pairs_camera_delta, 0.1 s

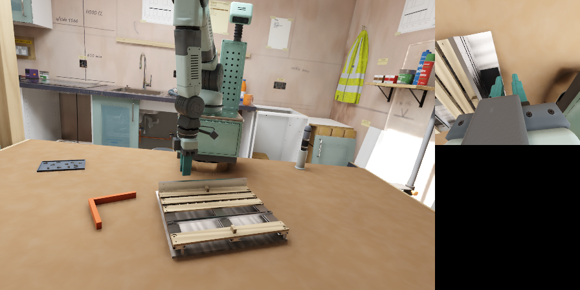R -110 86 863, -10 94 33, -35 -34 87, 21. Camera 1160, 11 -96 -27

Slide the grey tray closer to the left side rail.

position x=-54 y=-8 z=+4 rotation rx=-1.5 ry=-0.6 rz=-0.2 grip=+29
